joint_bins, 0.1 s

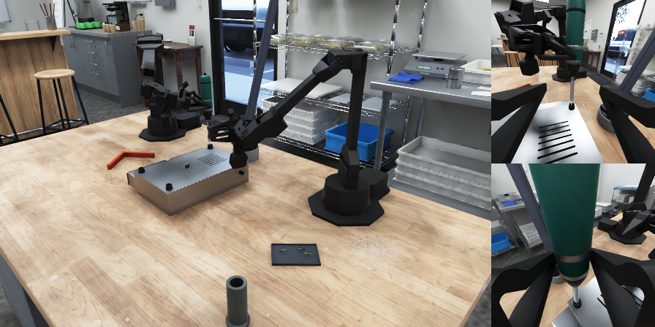R joints 53 12 100 74 81 70, 150 -32 234, -74 60 -31, 63 77 -1, 37. L joints 44 0 133 -76 -69 -135, 191 85 208, -33 -94 -8, -94 34 -1, 66. Camera 943 953 587, -64 -65 -41, -71 71 -2

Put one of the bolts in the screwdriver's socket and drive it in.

128 128 128 128 128 128 105 128 128 128 128 128 128 254
